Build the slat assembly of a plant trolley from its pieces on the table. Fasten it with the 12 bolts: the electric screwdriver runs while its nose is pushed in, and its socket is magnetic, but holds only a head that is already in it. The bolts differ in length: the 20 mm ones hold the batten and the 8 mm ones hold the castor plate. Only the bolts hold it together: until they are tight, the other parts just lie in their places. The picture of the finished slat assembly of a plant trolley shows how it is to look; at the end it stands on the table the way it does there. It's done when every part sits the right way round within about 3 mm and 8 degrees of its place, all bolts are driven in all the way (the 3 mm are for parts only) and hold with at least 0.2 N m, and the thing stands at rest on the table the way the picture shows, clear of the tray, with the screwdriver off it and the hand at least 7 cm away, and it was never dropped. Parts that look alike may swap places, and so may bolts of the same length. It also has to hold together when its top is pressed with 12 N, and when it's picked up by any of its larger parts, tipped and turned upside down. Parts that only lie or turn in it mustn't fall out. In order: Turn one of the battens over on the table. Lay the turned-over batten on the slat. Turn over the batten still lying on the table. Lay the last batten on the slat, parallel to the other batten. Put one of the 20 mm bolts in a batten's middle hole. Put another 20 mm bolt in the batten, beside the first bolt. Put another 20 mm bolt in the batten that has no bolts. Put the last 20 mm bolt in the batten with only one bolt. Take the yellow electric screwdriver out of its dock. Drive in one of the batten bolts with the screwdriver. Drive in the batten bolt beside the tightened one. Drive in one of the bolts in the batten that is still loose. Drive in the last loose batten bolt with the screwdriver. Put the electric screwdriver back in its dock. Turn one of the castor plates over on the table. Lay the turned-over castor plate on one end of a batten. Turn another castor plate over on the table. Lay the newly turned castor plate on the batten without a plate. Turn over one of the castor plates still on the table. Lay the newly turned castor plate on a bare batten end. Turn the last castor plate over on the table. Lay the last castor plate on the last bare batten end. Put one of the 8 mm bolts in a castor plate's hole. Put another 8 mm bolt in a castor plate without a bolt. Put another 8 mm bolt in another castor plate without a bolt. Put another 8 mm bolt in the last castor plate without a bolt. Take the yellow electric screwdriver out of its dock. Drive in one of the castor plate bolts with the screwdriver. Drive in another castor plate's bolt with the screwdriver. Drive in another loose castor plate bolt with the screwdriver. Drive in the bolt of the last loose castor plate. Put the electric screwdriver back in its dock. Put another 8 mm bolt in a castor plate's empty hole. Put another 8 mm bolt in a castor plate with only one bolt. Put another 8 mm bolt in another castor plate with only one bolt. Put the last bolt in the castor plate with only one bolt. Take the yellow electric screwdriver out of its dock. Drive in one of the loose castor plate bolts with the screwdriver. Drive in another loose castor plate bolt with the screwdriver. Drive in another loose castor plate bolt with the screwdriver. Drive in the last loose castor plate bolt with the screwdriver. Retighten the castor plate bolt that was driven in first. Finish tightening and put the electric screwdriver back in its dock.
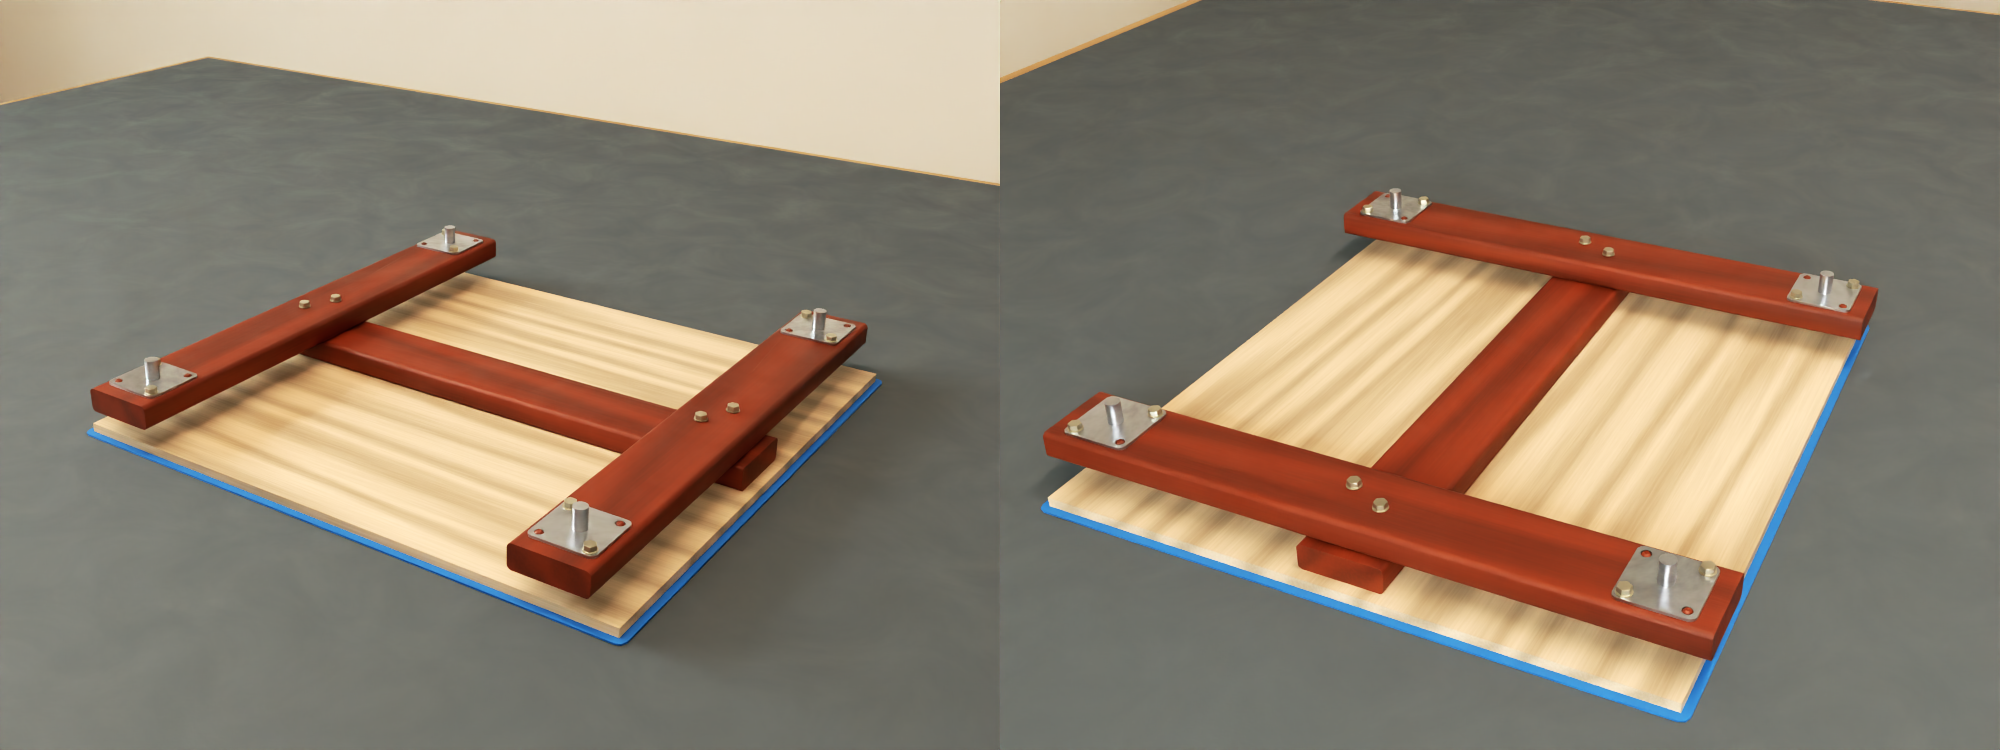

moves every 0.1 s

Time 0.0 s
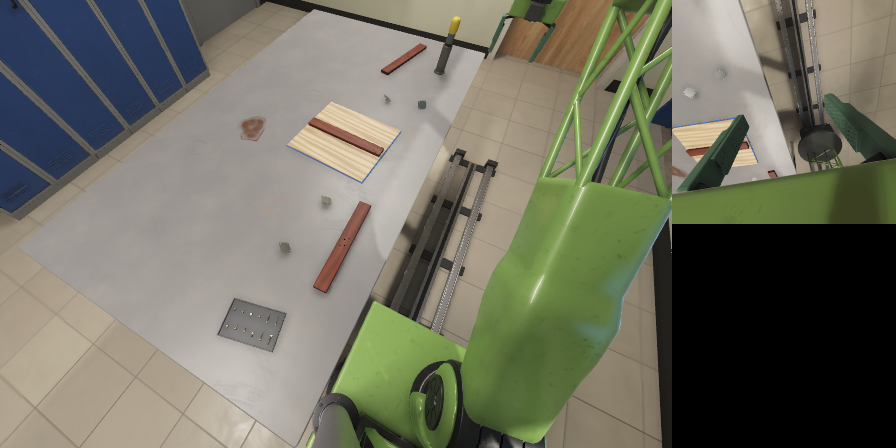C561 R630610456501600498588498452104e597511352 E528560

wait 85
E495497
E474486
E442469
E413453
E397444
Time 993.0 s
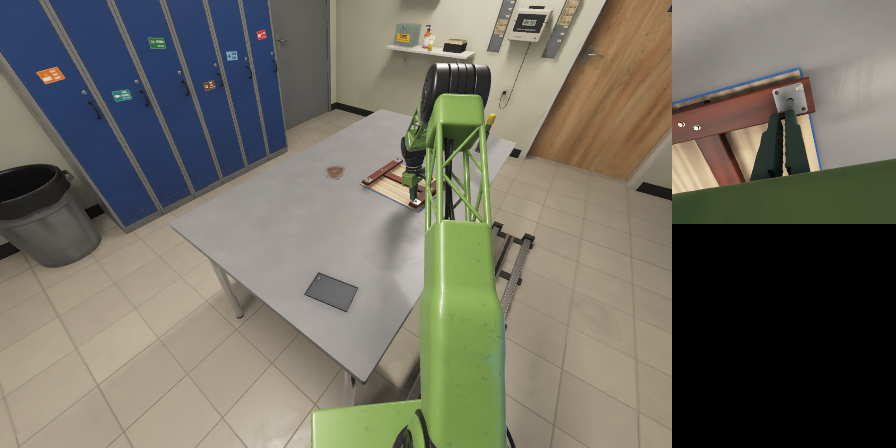C543 R588683489514598485432499427006e567549409 E495542

R500499499
R501499499
hold
R501500498
R500501498
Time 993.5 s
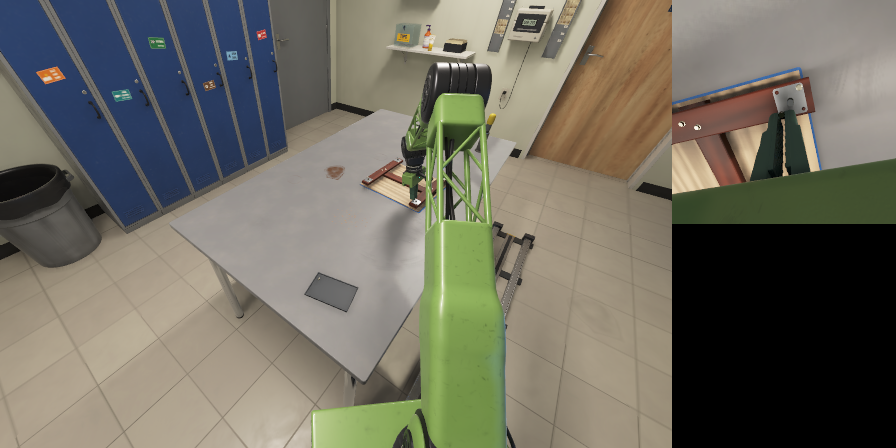C543 R588683489514598486432499427006e567549408 E495542

R501503498
R501504498
hold
hold
hold
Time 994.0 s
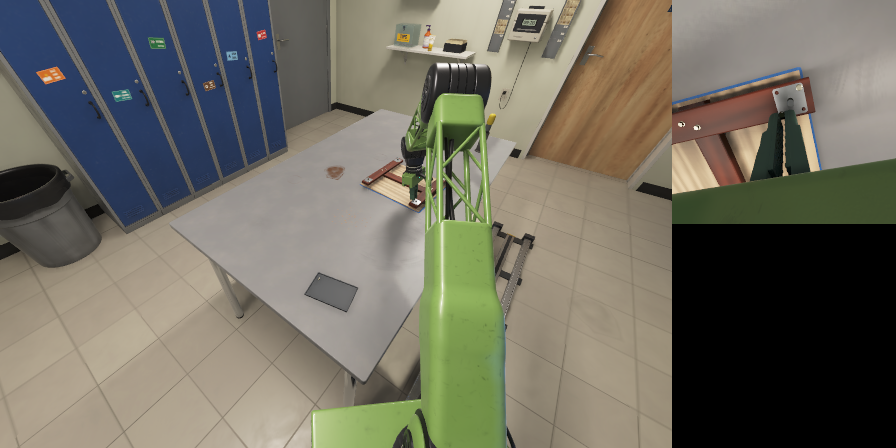C543 R588683489514598486432499427006e567549409 E495542

hold
hold
R501501498
R501499498
hold
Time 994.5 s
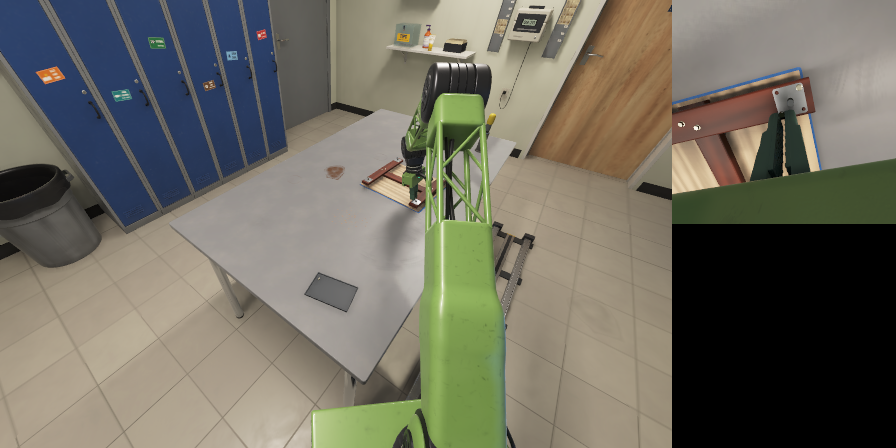C543 R588683489514598486432499427006e567549408 E495542

hold
hold
hold
R500502498
R500503497
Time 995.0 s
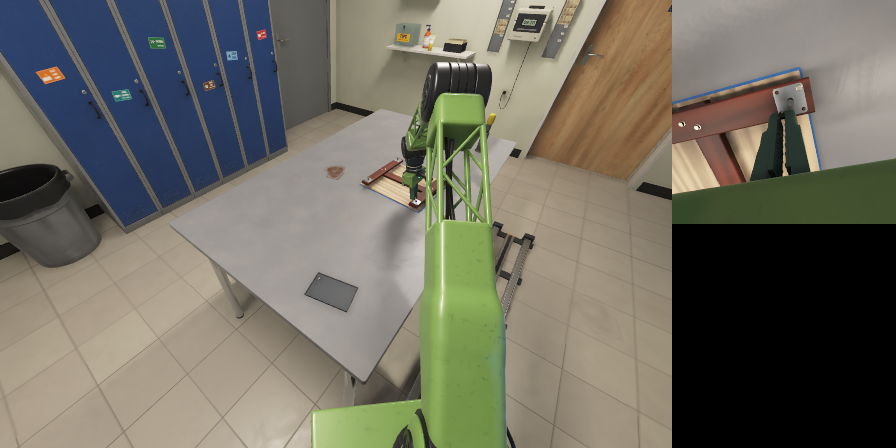C543 R588683489514598486432499427006e567549408 E495542

hold
hold
hold
hold
hold
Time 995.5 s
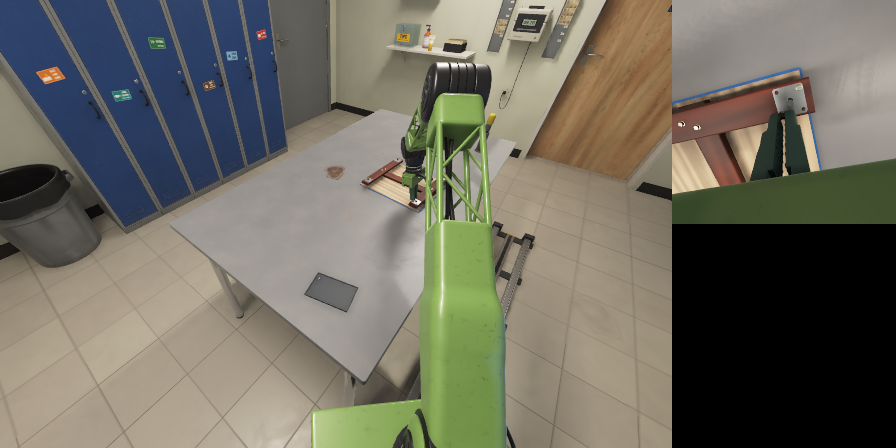C543 R588683489514598486432499427006e567549408 E495542

hold
R500500497
R500498498
R501498498
hold
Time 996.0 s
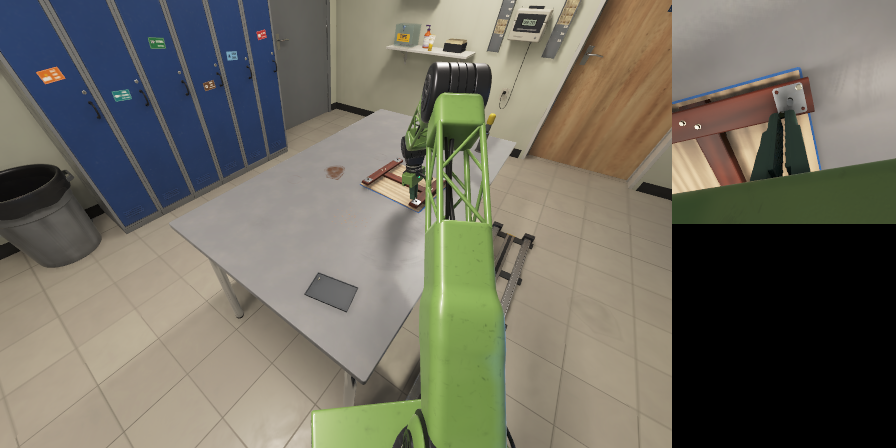C543 R588683489514598486432499427006e567549408 E495542

R501501498
R501502498
R501503498
R501503498
hold
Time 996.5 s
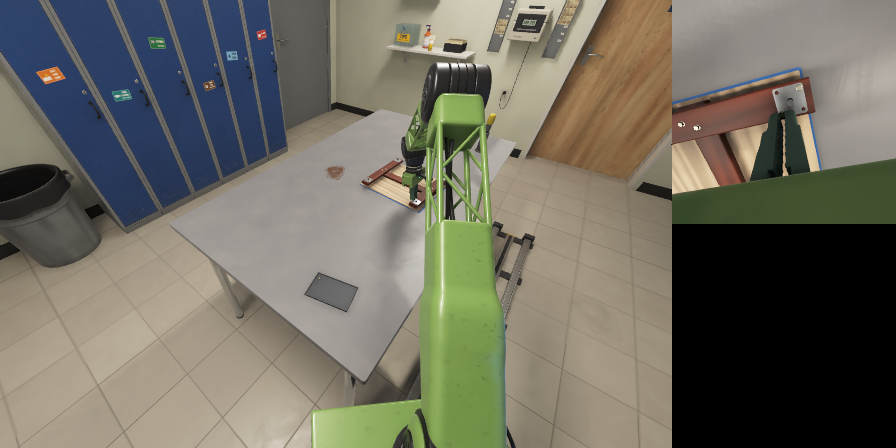C543 R588683489514598486432499427006e567549409 E495542

hold
hold
hold
hold
R501501498
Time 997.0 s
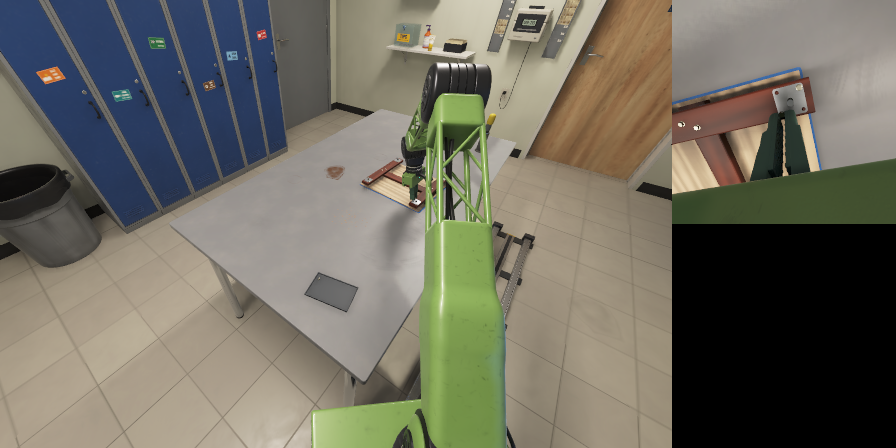C543 R588683489514598486432499427006e567549409 E495542

R501499498
R501498498
hold
R502500497
R502501497
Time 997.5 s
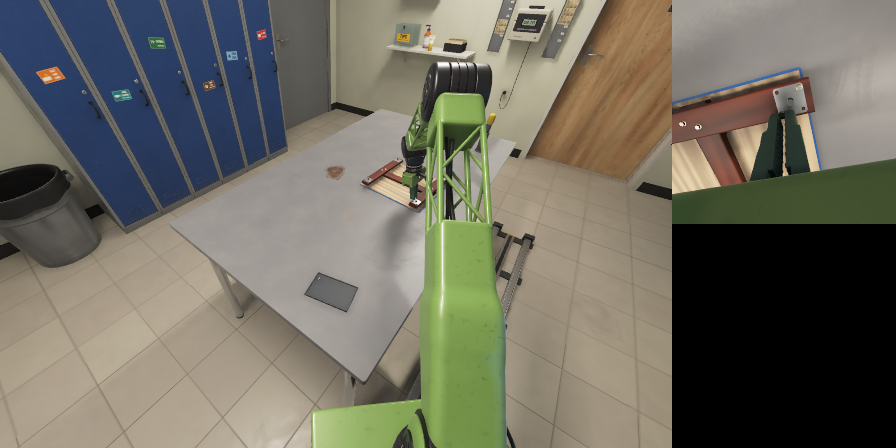C543 R588683489513598486432499427006e567549408 E495542

R501503497
R501504497
hold
hold
hold
